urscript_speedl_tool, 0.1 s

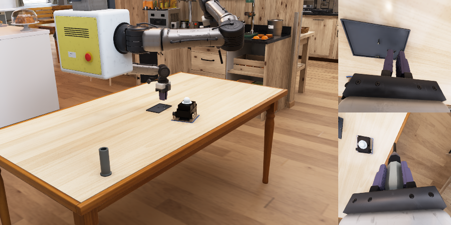R 225 244 1796, 25 91 34, 97 -24 -7, 30. L -56 673 2122, -4 100 3, 57 0 82, 11. Base. Camera 733, -1 34 94, 100 3 0

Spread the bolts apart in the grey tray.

speedl(in_tool([0.000, 0.000, 0.000, 0.00, 0.00, 0.00]), a=5) # right
rq_move(255) # right
speedl(in_tool([0.009, 0.011, 0.011, 0.00, 0.00, 0.00]), a=5) # left
rq_move(225) # left
set_base([0.000, 0.000, 0.00])
